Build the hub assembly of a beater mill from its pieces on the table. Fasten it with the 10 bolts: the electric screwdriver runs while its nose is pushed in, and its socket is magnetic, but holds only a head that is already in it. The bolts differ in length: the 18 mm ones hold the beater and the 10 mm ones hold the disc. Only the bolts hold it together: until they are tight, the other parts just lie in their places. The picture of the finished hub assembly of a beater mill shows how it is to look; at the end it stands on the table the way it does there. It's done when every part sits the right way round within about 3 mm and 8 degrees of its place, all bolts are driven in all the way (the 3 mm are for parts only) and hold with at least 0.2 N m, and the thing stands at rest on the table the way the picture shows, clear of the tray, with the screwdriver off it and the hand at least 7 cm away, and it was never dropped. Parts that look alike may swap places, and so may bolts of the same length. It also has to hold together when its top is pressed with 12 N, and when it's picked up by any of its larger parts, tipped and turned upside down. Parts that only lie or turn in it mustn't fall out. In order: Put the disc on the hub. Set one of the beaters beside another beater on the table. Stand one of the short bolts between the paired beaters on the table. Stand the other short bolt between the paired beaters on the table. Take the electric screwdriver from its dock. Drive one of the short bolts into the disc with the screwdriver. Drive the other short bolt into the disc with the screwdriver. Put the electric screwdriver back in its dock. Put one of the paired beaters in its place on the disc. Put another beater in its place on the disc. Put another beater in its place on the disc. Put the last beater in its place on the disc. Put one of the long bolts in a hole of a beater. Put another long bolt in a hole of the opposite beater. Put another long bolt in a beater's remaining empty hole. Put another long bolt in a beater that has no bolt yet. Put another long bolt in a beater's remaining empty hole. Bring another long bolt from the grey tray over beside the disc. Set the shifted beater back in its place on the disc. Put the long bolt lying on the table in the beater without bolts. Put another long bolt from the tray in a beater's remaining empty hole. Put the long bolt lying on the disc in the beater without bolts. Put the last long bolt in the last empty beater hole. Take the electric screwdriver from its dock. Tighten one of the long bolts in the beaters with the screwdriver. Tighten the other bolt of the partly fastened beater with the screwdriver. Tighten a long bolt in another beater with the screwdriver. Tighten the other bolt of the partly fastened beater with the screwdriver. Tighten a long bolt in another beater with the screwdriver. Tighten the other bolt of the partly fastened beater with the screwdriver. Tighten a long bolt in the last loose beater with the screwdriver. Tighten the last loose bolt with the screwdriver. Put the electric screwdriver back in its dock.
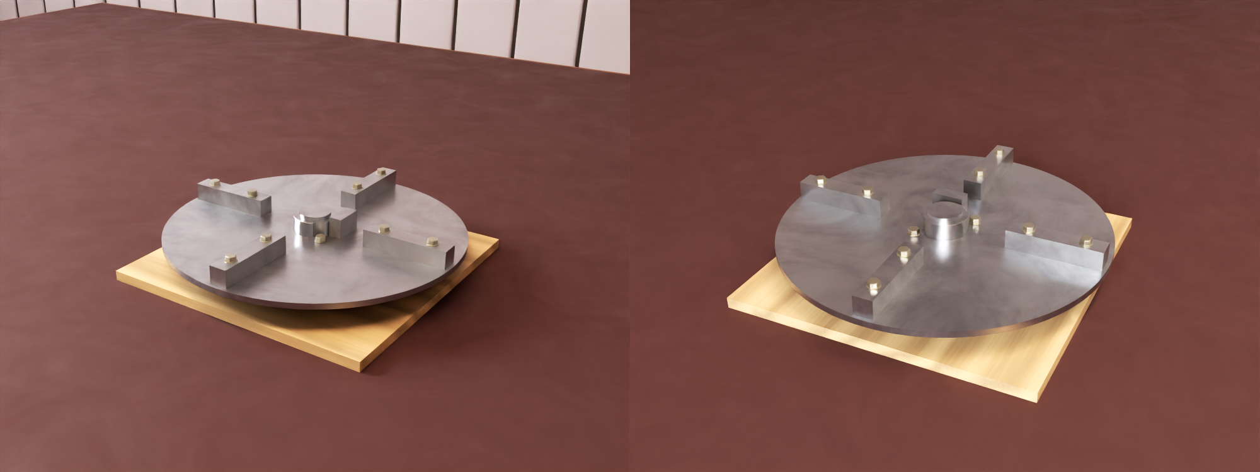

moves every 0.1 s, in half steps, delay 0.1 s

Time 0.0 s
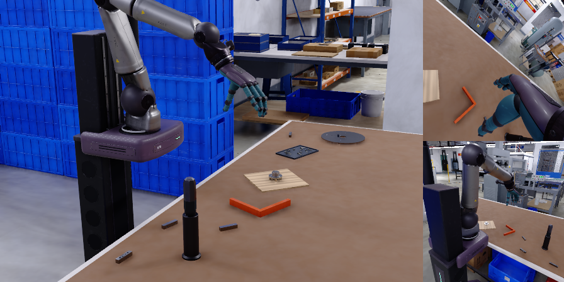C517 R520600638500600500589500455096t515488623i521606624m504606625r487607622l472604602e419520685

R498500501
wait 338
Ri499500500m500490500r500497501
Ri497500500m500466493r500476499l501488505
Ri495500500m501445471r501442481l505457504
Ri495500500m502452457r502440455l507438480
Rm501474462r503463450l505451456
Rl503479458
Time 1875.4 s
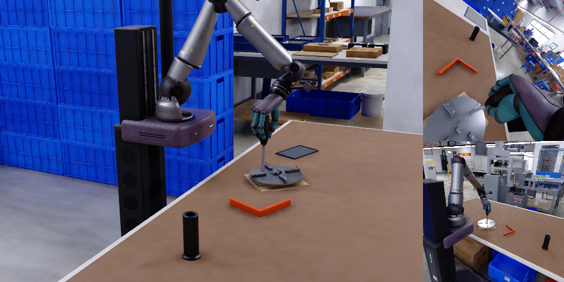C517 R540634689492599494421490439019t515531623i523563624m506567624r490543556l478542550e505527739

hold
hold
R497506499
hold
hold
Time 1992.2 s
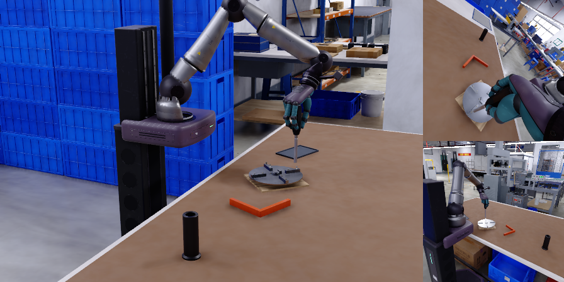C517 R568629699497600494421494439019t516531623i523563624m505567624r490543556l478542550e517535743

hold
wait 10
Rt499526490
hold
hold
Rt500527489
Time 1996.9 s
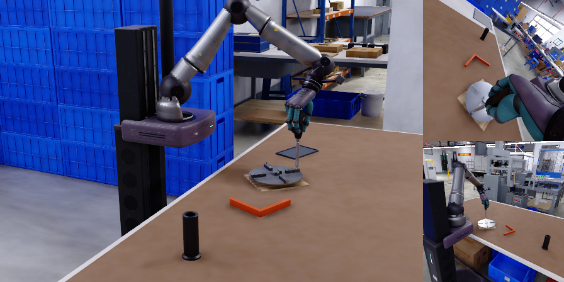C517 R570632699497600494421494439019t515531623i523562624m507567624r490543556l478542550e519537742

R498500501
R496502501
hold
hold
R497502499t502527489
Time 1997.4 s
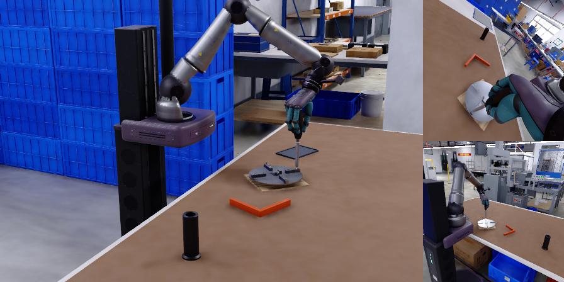C517 R570632699497600494421494439019t515531623i523562624m507567624r490543556l478542550e519537743

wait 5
Rt503527489
hold
hold
Rt502527489
hold
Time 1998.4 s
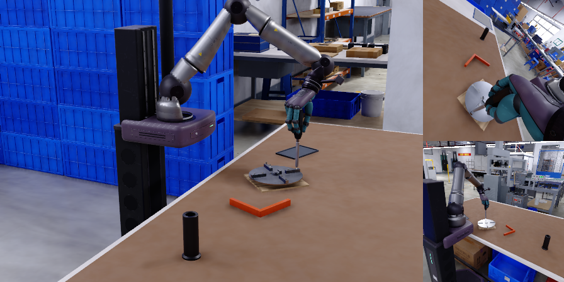C517 R570632699497600494421494439019t516531623i523563624m507567624r490543556l478542550e519537743

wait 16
R497500499
R497494499
R496486501
R494480502t501527489
R491478501
R493484500
hold
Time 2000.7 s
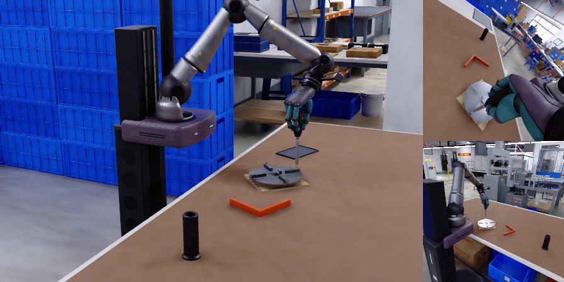C517 R569630699497600494421494439019t516531623i523563624m507567624r490543556l478542550e518536743

hold
hold
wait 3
Rm498483492
hold
hold
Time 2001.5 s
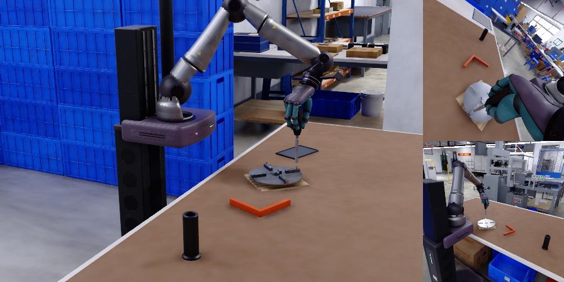C517 R569629699497600494421494439019t516531623i523563624m507567624r490543556l478542550e517535743

Rm500483493
hold
hold
hold
hold
hold
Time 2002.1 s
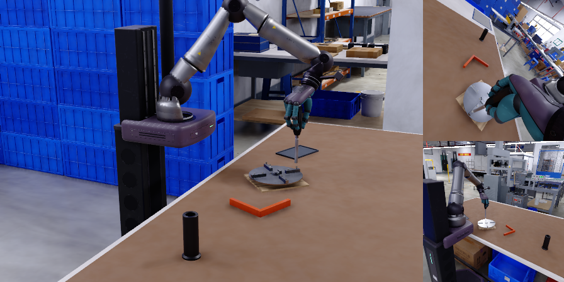C517 R569629699497600494421494439019t516531623i523563624m505567624r490543556l478542550e517535743

Rt500527489
hold
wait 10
Rt500527489
hold
hold
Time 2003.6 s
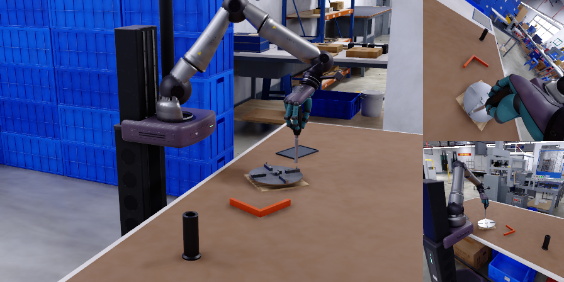C517 R569629699497600494421494439019t515531623i523563624m505567624r490543556l478542550e517535743

hold
hold
hold
hold
hold
hold
hold
hold
hold
Rt500527489
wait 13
Ri499491497
hold
hold
hold
Rt500527489
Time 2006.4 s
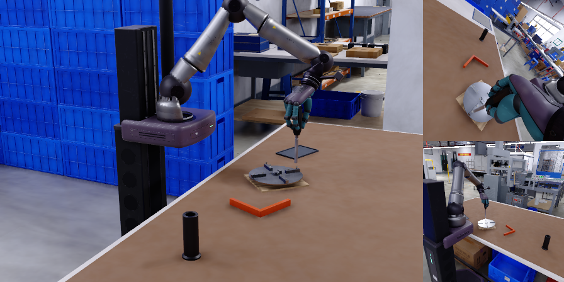C517 R569629699497600494421494439019t515531623i523562624m505567624r490543556l478542550e517535743

R499498498
R501504497
R502510496
R502512496
R502508499
R500504500
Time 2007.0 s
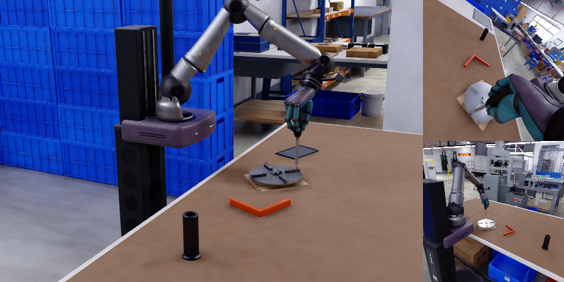C517 R569631699497600494421494439019t515531623i523562624m505567624r490543556l478542550e518536743

R499502498
R497502499
hold
R497500499
hold
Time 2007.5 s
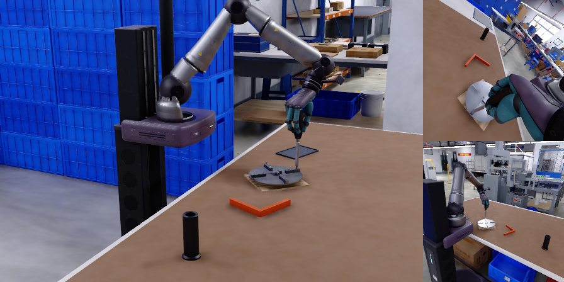C517 R570632699497600494421494439019t515531623i523562624m505567624r490543556l478542550e519537743

hold
hold
hold
hold
hold
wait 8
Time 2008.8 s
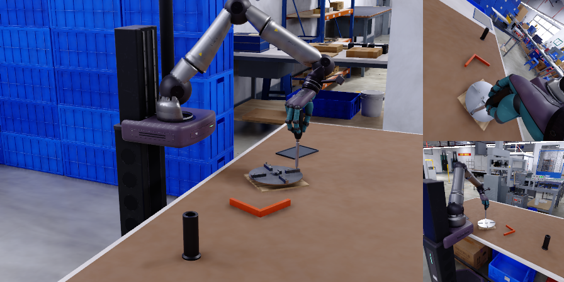C517 R570632699497600494421494439019t515531623i523562624m505567624r490543556l478542550e519537743

hold
hold
hold
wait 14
R497500499
R496502501
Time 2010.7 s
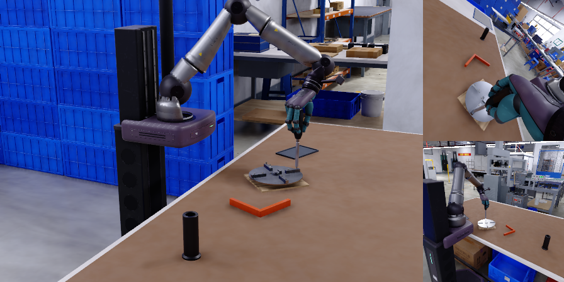C517 R570632699497600494421494439019t515531623i523562624m505567624r490543556l478542550e519537743

hold
R496504501
hold
R497506499
R497506499t501527490
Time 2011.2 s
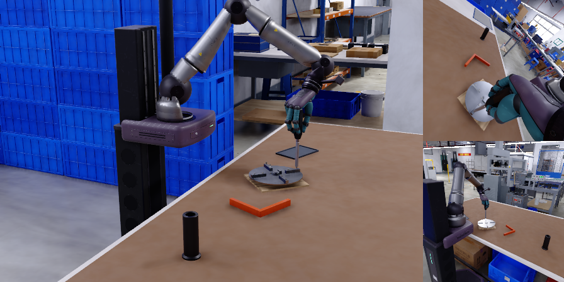C517 R570633699497600493421494439019t515531623i523562624m505567624r490543556l478542550e519537743

R496506498
R494506499
R494508499i498491497
Rt501527489
R497506499
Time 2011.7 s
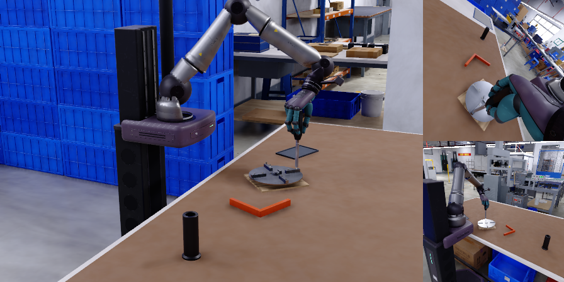C517 R570633699497600494421494439019t515531624i523562624m505567624r490543556l478542550e519537743

hold
R497506499
hold
hold
R497506499
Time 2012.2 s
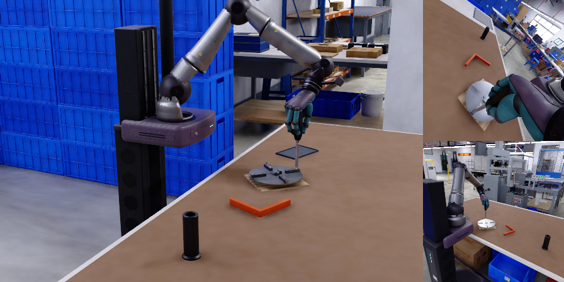C517 R570634699497600494421494439019t515531624i522562624m505567624r490543556l478542550e520537743

hold
R497506499
R497506499
hold
R497508499
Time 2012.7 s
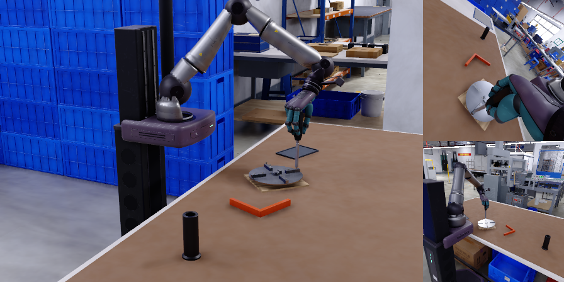C517 R570634699497600494421494439019t515531624i522562624m505567624r490543556l478542550e520537743

hold
hold
R496506501
hold
hold
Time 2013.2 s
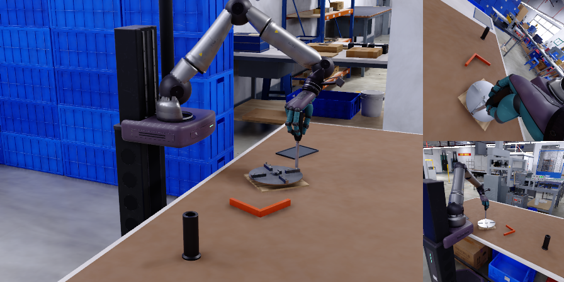C517 R570634699497600494421494439019t515531624i522562624m505567624r490543556l478542550e520538743

hold
hold
hold
R496506501
hold
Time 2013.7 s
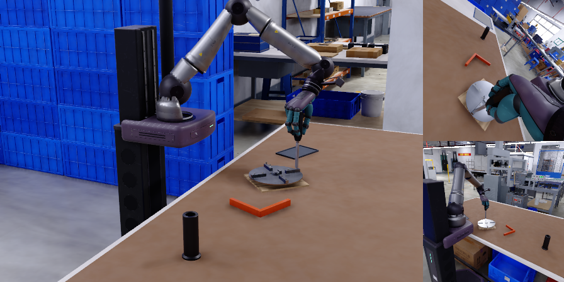C517 R570634699497600494421494439019t515531624i522562624m505567624r490543556l478542550e520538743

R497506502
R498506501
hold
hold
R496506501
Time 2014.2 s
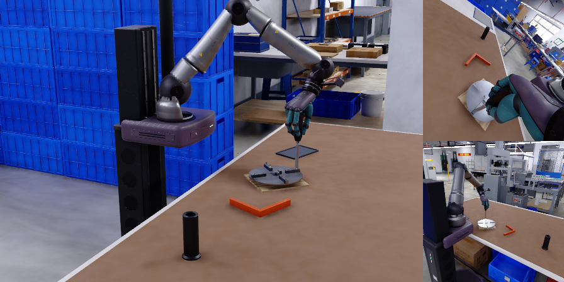C517 R570634699497600493421494439019t515531623i522562624m505567624r490543556l478542550e520538743

hold
R496508501
hold
hold
hold
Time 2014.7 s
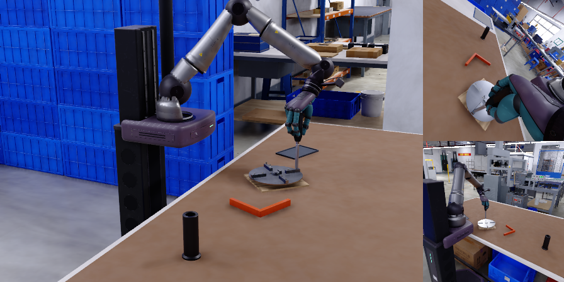C517 R570635699497600493421494439019t515531623i522562624m505567624r490543556l478542550e520538743

hold
hold
hold
R496508501
hold
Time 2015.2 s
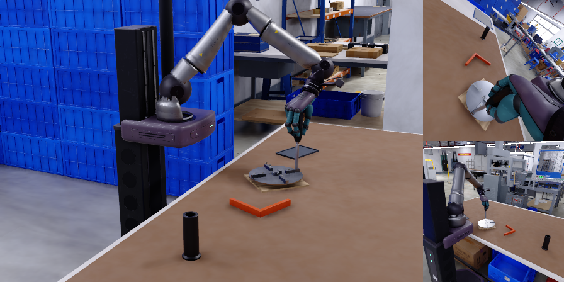C517 R570635699497600493421494439019t515531623i522562624m505567624r490543556l478542550e520538743

R497506499
hold
R497506499
hold
hold
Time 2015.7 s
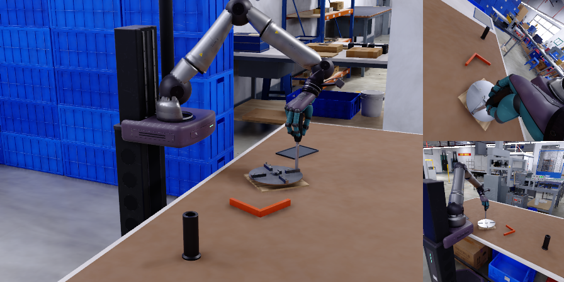C517 R570635699497600493421494439019t515531623i522562624m505567624r490543556l478542550e520538743

hold
hold
R497506502
hold
R496506501
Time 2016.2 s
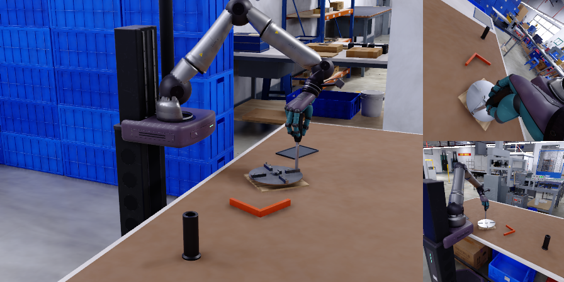C517 R570635699498600493421494439019t512530623i522561624m506568624r490543556l478542550e520538743

Rt507528489i499495498
Ri499494498
R497506499
Ri499492497m500483493
hold
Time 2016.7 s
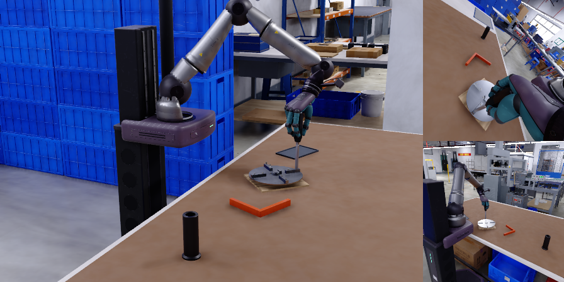C517 R570635699498600493421494439019t514530623i523562624m506567624r490543556l478542550e520538743

hold
hold
hold
hold
R496502501
R496498501
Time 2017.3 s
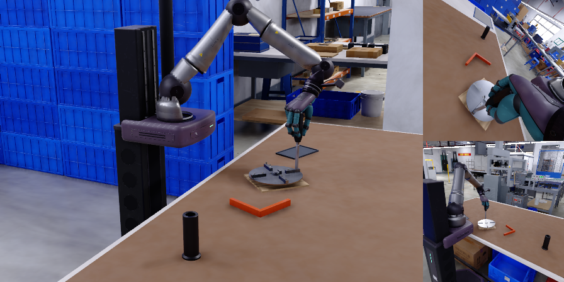C517 R570635699497600494421494439019t515530623i523562624m506567624r490543556l478542550e521538743

R496494501
R496494501
hold
hold
hold
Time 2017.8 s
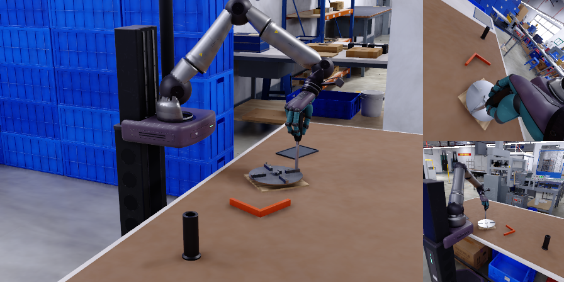C517 R570635699497600494421494439019t515530623i523562624m507567624r490543556l478542550e520538743

hold
hold
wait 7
Rt503528489
hold
hold
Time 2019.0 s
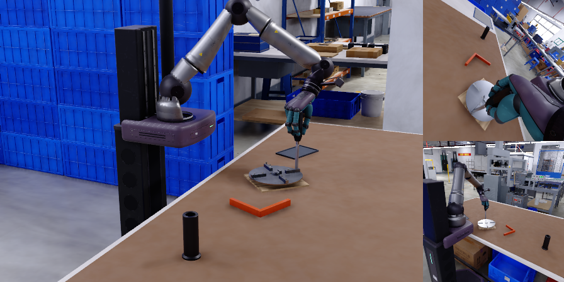C517 R570635699498600494421494439019t515530623i523562624m507567624r490543556l478542550e520537743

hold
hold
hold
hold
hold
hold
hold
hold
hold
hold
Ri499492498
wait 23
Rt503527489
hold
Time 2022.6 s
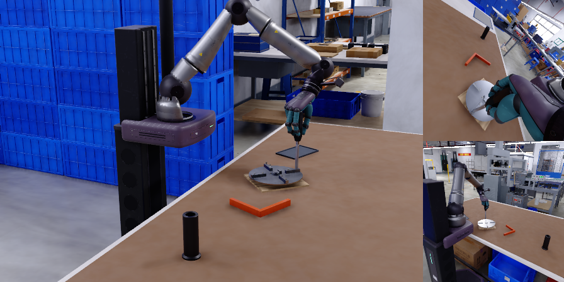C517 R570635699497600494421494439019t515531623i523562624m507567624r490543556l478542550e520537743

hold
hold
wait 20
R496488498
R494476499
R484450501
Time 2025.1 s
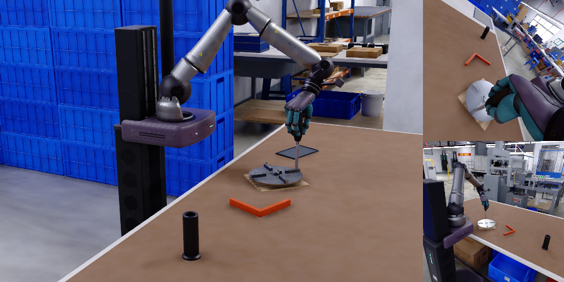C517 R570634699497600494421494439019t516530623i523562624m507567624r490543556l478542550e520537743

R473424506i498491497
R452416511
R436432516t501527489
R425458517i499491497
R417484517502500499500
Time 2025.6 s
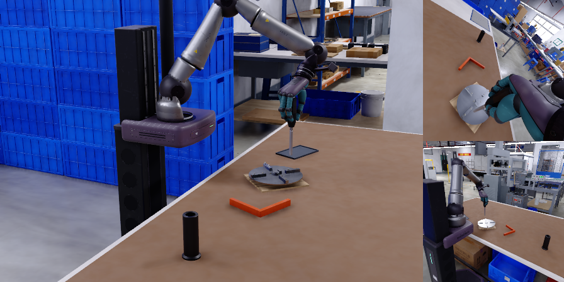C517 R562621701498600494421494439019t516531623i522563624m506567624r490543556l478542550e509530743

R424506512
R437520511
R457528507
R472530504
R481528501
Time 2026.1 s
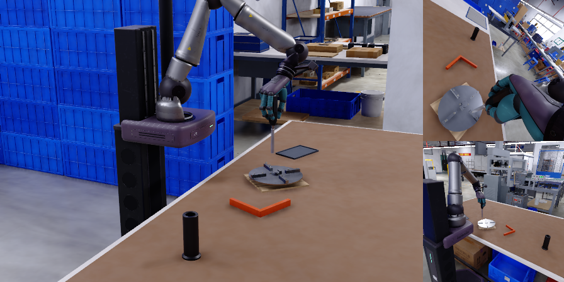C517 R548622704498600494421495439019t516531623i523562624m506567624r490543556l478542550e498524743

R488526501
R493520500
R494514499t500527489
R496506498
hold
